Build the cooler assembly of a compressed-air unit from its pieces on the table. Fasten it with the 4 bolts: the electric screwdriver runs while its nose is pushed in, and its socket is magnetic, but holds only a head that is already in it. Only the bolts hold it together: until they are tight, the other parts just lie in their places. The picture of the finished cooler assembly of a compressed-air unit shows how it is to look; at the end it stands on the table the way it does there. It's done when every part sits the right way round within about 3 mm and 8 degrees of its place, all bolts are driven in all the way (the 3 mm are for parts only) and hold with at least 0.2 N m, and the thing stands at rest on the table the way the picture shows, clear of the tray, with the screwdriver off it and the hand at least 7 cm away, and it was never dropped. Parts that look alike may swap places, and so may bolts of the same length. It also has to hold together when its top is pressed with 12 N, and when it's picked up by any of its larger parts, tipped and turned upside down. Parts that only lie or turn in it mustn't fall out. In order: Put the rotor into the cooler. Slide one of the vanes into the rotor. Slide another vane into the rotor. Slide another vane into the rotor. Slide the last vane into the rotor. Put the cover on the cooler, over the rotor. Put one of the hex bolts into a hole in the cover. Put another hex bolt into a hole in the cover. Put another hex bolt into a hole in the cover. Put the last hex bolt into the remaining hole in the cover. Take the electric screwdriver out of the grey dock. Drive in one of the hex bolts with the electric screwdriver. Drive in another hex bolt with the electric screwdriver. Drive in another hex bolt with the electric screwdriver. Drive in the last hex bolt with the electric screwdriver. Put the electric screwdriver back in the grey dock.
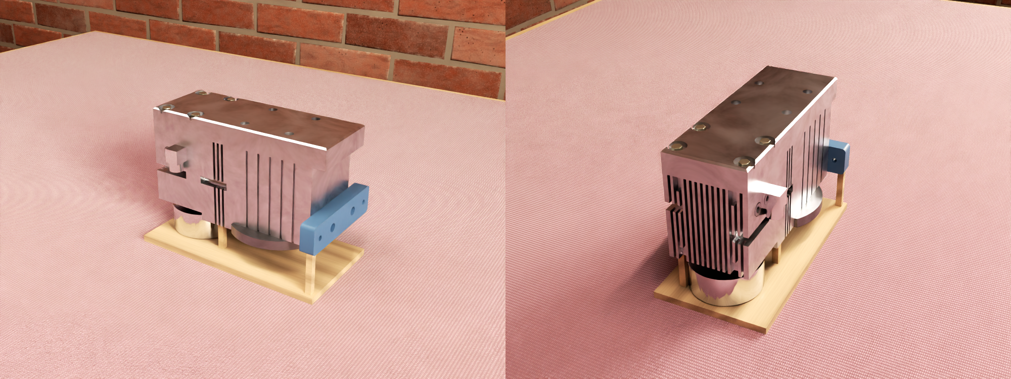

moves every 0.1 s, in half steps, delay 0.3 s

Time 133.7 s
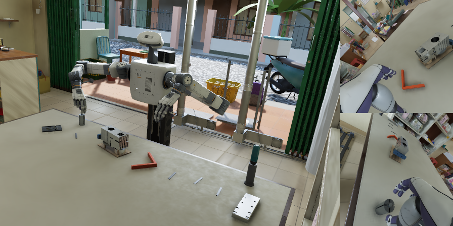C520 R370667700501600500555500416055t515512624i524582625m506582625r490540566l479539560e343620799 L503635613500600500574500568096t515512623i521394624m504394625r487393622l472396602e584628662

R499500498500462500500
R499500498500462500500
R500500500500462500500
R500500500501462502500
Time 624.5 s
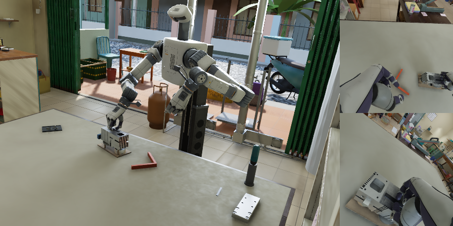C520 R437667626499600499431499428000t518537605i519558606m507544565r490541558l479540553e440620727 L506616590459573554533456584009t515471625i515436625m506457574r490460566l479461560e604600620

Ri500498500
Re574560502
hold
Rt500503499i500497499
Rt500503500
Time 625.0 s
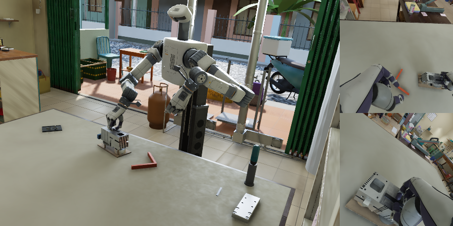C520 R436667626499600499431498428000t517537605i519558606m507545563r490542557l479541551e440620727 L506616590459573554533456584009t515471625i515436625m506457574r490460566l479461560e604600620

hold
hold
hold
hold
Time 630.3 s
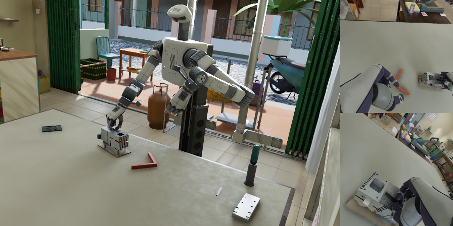C520 R436667626499600499431499428000t518537606i519558607m507544565r490542558l478541552e453630727 L506616590459573554533456584009t515471625i515436625m506457574r490460566l479461560e604600620

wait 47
R500498500
R500494500e487492500
R500490500
R498486501e480486498
R500488500e480486498
R498490501m500501499r499500499
R500496500e489492499
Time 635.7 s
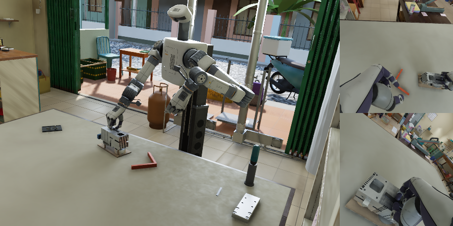C520 R436665626499600499431499428000t518537606i518558607m507544565r490542558l478541552e450628727 L506616590459573554533456584009t515471625i515436625m506457574r490460566l479461560e604600620

Rl500500499
Rt500503498m500500499r500501499
hold
Ri501496499
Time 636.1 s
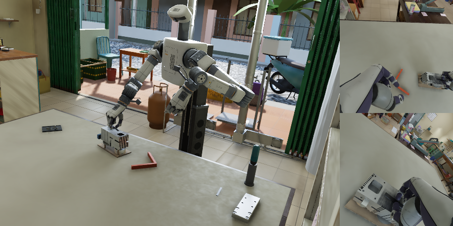C520 R436664626499600499431499428000t518537606i518558607m507545564r490542557l478541552e448627727 L506616590459573554533456584009t515471625i515436625m506457574r490460566l479461560e604600620

hold
hold
hold
hold
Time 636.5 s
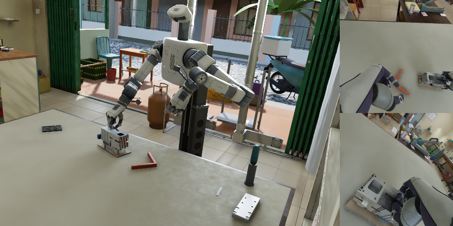C520 R436664626499600499431499428000t518537606i518558607m507545564r490543556l478541551e448626727 L506616590459573554533456584009t515471625i515436625m506457574r490460566l479461560e604600620

hold
Rt500503499
hold
hold
hold
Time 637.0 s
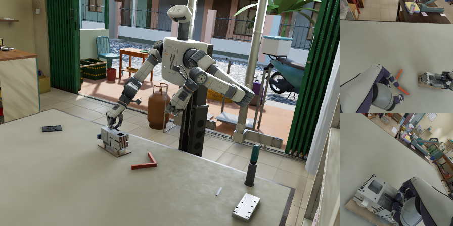C520 R436664626499600499431499428000t518537606i519557608m507545563r490543556l478541551e448626727 L506616590459573554533456584009t515471625i515436625m506457574r490460566l479461560e604600620

Ri500497497
hold
hold
hold
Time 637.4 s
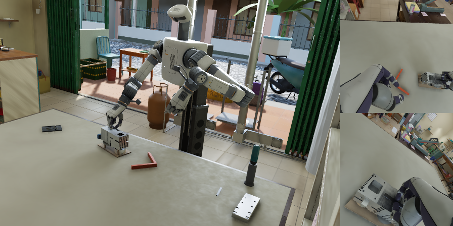C520 R436664626499600499431499428000t518537606i519557608m507545563r490543556l478541551e448626727 L506616590459573554533456584009t515471625i515436625m506457574r490460566l479461560e604600620

hold
hold
hold
hold
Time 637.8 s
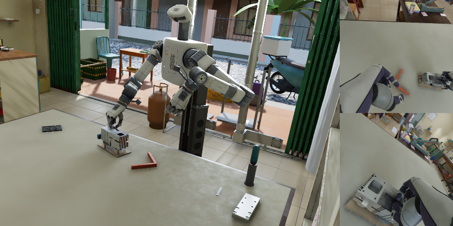C520 R436664626499600499431499428000t518537606i519557607m507545563r490543556l478541551e448626727 L506616590459573554533456584009t515471625i515436625m506457574r490460566l479461560e604600620

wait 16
Ri500497499
hold
hold
hold
hold
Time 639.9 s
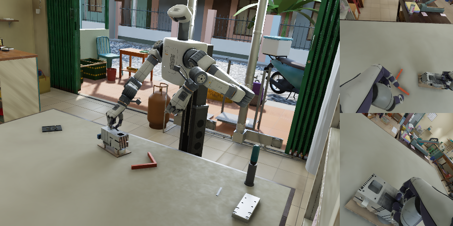C520 R436664626499600499431499428000t518537606i519557607m507545563r490543556l478541551e448626727 L506616590459573554533456584009t515471625i515436625m506457574r490460566l479461560e604600620

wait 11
Ri501496498
hold
hold
Rt500504498
hold
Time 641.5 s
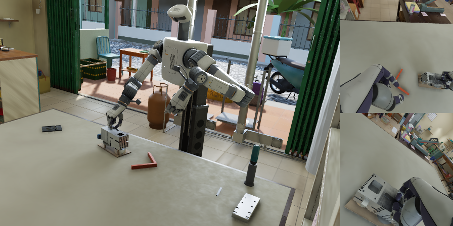C520 R436664626499600499431499428000t518537606i519557607m507545563r490543556l478541551e448626727 L506616590459573554533456584009t515471625i515436625m506457574r490460566l479461560e604600620

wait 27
R500498500 L498500501498502501500
R500494500e493492498 L493500504497504503500
R500486500e484486496 L486500510494508506500
R500478500 L477500515488512510500
R498468501499498496500e473482502 L470500520483516512500
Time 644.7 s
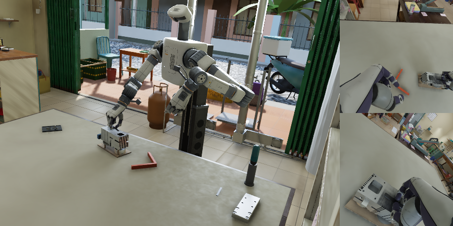C520 R436664626499600499431499428000t518537606i519557607m507545563r490543556l478541551e448626727 L506616590459573554534457584009t515471625i515436625m506457574r490460566l479461560e604600620

R497458503495496491500e461474508 L463500524479520515500
R492454507491492486500e451472519 L458500527476522518500
R490458509489488478500e452474527 L455500531476522518500
R488462510486488475500e456482534 L457500530476522518500
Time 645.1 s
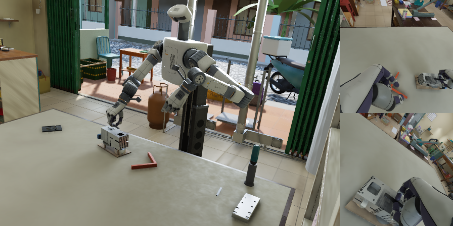C520 R437660626500600499431499427000t518537606i519557607m507545563r490543556l478541551e444624727 L502616593459575552543466584009t515471625i515436625m506457574r490460566l479461560e603601621

R486466510483486472500 L456500528476524518500
R485474513482484470500t501504498 L456500528477524520500
R484482515482484470500 L458500527479524519500
R482488516483486472500 L459500529478524517500
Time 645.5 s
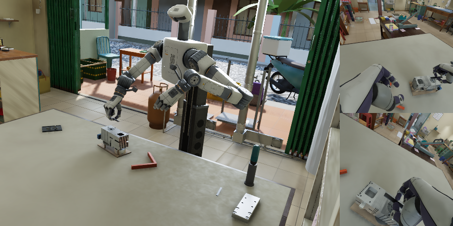C520 R435650627516598490437502422000t518537606i519557607m507545563r490543556l478541551e433618734 L492616599458579545561488578009t515471625i515436625m506457574r490460566l479461560e602604621

R481488514483486472500 L459500529476522518500e491500492
R481490514485486471500 L456502528476522518500
R481490514485486471500 L458502527479522519500
R481488514483486472500i500497498 L458500527477524520500
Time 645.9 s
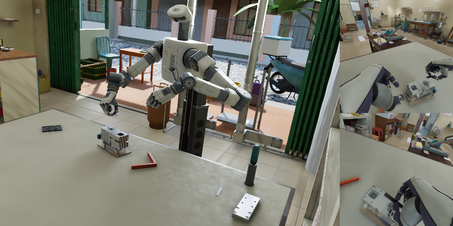C520 R433646630534592483446504416000t518537606i519557607m507545563r490543556l478541551e431620740 L484616604455580540573506568009t515471625i515436625m506457574r490460566l479461560e600605620

R484488515483484472500 L461502529476524518500
R484490515484486474500 L461502529478522517500
R485492513484488476500 L458502527478522517500
R488494510488490481500 L458502527476522518500
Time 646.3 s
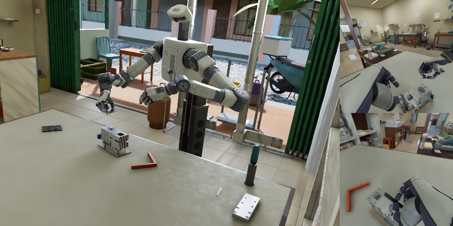C520 R430643633557579477457504410000t518537606i519557607m507545563r490543556l478541551e430622745 L474616610451580534581529550009t515471625i515436625m506457574r490460566l479461560e597605617

R493496504491492486500 L456502528477524520500
R498498501495496491500 L459502529479524519500
R500498500 L459502529478524517500
L458504527478522517500
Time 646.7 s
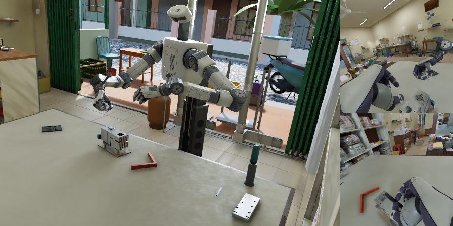C520 R428641635569568475465501406000t518537606i519557607m507545563r490543556l478541551e431623746 L466617615447579529584544533009t515471625i515436625m506457574r490460566l479461560e593604614

L456504528476524518500
L458504527476524518500
L458502527476524518500
L458506526480520517500
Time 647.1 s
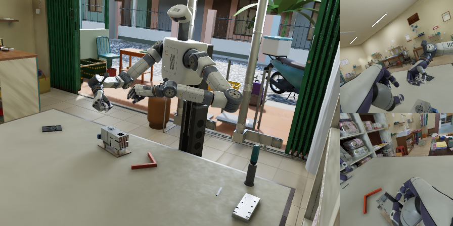C520 R427640635572564475467500406000t518537606i519557607m507545563r490543556l478541551e431624745 L456617622441576526580560508009t515471625i515436625m506457574r490460566l479461560e584607609

L456512522482518516500
L460518519485516513500
L464520511490510507500
L470520505495504504500
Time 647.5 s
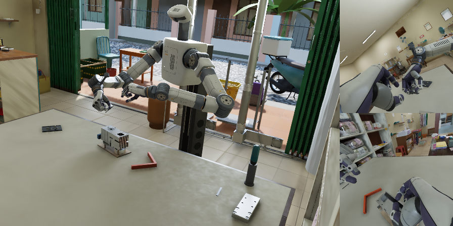C520 R427640635572564475467500406000t518537606i519557607m507545563r490543556l478541551e431624745 L447618627436573524572568485009t515471625i515436625m506457574r490460566l479461560e574617611

L479520500498502501500
L487512500
L496506499
hold
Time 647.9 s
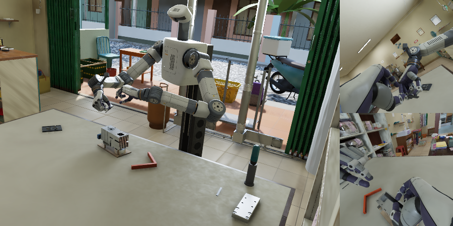C520 R427641635572564475467501406000t518537606i519557607m507545563r490543556l478541551e431624745 L440622629434571523567570477009t515471625i515436625m506457574r490460566l479461560e567622613

hold
hold
hold
hold
